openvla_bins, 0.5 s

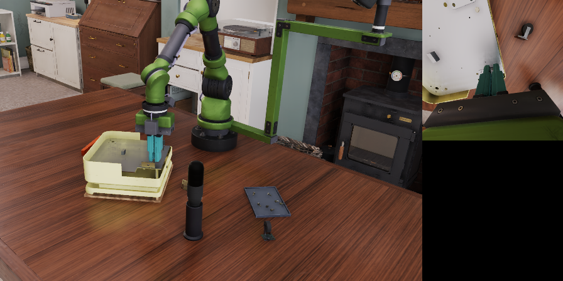R -154 42 1110, -5 93 37, 99 10 -12, 6. Camera 1362, 5 -92 -40

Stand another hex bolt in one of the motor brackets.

127 134 132 128 128 128 0
